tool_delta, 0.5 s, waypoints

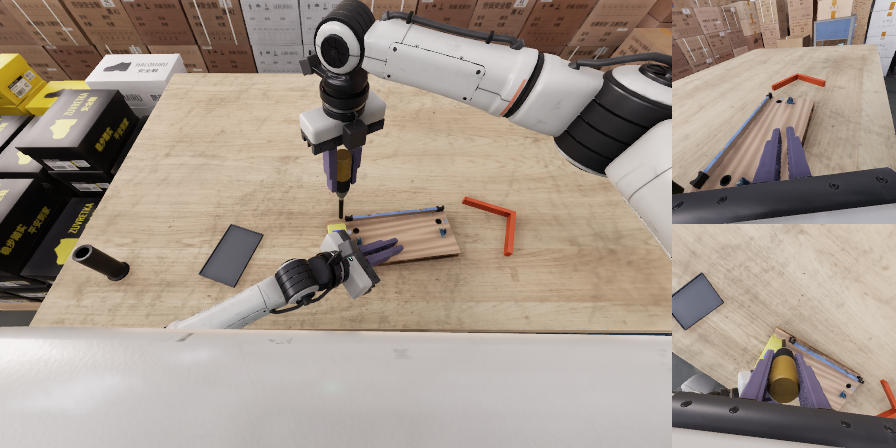R 11 413 353, 0 100 0, 87 0 49, 34. L 134 545 269, 77 43 46, 52 0 -86, 10. Base. Camera 599, 0 86 52, 100 0 0

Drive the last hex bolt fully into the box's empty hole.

R500500504500500500490 L500500500500500500501 B500500500
